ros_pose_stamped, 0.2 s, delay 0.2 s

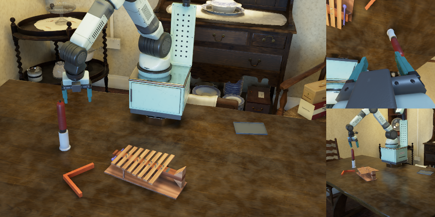R 385 -249 273, -26 -10 -96, 39 -92 -1, 80. Camera 1684 339 1072, -84 -16 -51, -21 98 4
pose: {position: {x: 0.3851, y: -0.2486, z: 0.2728}, orientation: {x: 0.970, y: 0.196, z: -0.139, w: 0.025}}
gripper: {position: 0.0802}

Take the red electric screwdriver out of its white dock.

pose: {position: {x: 0.3716, y: -0.3032, z: 0.2765}, orientation: {x: 0.999, y: -0.005, z: -0.037, w: -0.001}}
